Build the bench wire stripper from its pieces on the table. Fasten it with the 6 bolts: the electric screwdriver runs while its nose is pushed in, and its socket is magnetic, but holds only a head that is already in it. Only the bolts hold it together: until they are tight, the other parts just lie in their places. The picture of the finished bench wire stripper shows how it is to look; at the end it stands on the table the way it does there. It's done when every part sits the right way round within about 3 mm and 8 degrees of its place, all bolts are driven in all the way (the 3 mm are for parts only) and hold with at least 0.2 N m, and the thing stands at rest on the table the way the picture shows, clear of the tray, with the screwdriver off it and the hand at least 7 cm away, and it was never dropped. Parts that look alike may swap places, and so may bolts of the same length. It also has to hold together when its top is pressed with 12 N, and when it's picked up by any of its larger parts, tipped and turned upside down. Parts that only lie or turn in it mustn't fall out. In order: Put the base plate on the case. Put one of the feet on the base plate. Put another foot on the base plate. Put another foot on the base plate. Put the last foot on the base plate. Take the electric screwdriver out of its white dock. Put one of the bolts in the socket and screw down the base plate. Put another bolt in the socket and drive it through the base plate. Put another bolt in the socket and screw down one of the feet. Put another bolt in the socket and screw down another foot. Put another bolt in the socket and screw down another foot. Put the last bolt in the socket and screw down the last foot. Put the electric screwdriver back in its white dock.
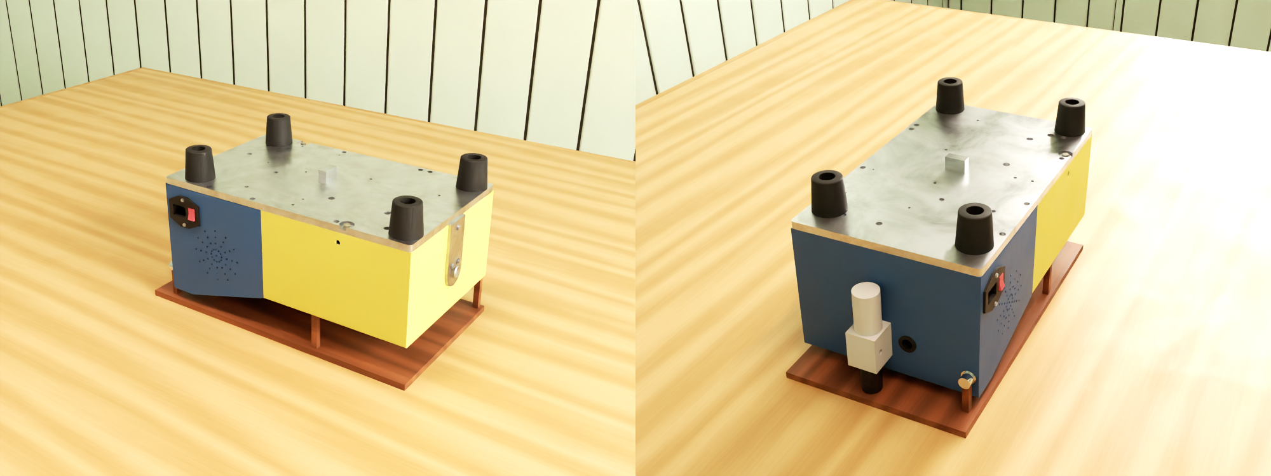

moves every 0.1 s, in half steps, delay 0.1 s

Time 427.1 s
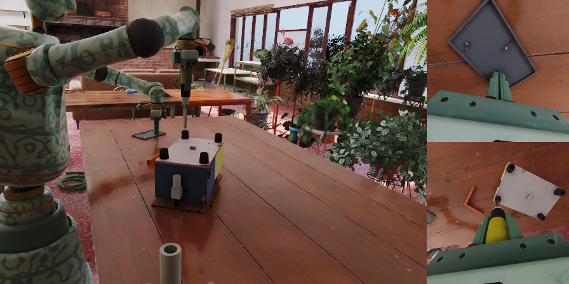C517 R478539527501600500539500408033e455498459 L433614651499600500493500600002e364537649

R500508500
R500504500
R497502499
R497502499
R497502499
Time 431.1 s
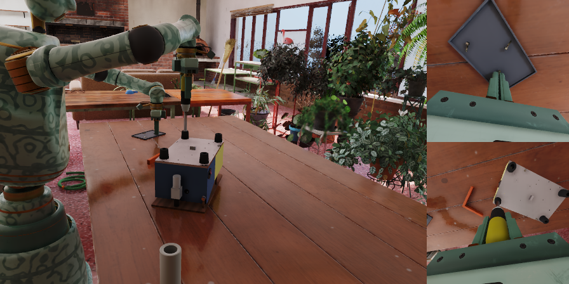C517 R478544527500600500539500408033e456502458 L433614651499600500493500600002e364537649

R495498503
hold
R496498497
hold
R498498496
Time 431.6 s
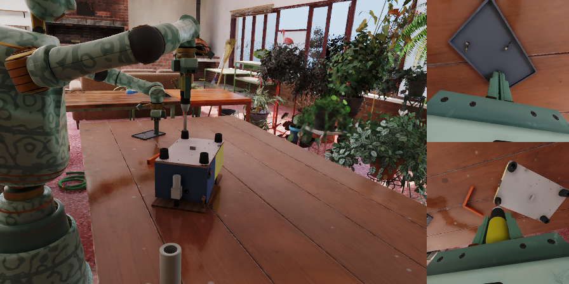C517 R477544527501600501539500408033e456502458 L433614651499600500493500600002e364537649

R500498496
R501498497
R502498499
R501498502
R498498501
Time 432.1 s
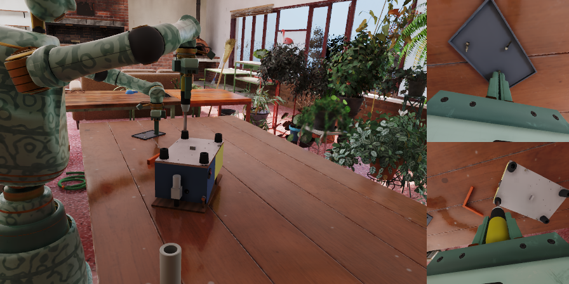C517 R478545527500600501539501408033e456502458 L433614651499600500493500600002e364537649

hold
R497498499
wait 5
R499500498
R499504498
R499508498
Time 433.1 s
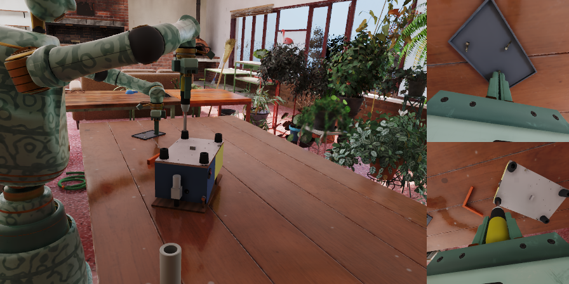C517 R478545527501600500539500408033e456502458 L433614651499600500493500600002e364537649

hold
R500506500
R500508500
hold
R499508498
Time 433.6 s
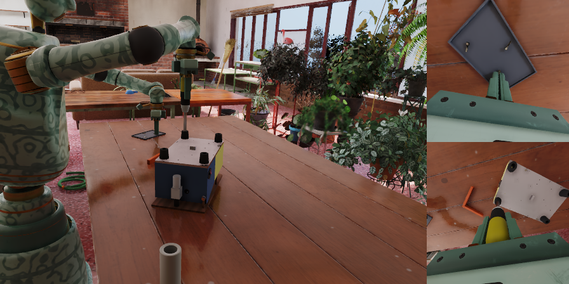C517 R477545527501600501539500408033e456502458 L433614651499600500493500600002e364537649

hold
R499508498
hold
R500508500
R500508500
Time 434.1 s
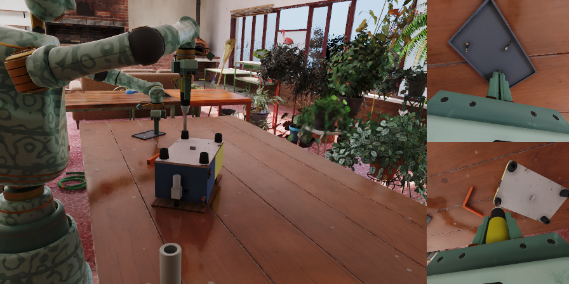C517 R477546527501600501539500408033e456502458 L433614651499600500493500600002e364537649

R500510500
hold
R499508498
R499508498
hold
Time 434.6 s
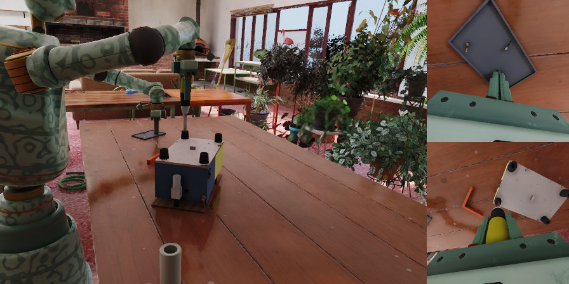C517 R477546527501600501539500408033e456503458 L433614651499600500493500600002e364537649

R500510500
hold
hold
hold
hold
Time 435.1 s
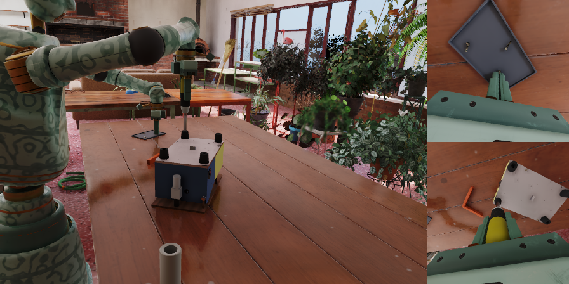C517 R477546527501600500539500408033e456503458 L432614651499600500493500600002e364537649

R499510498
hold
hold
hold
R500510500
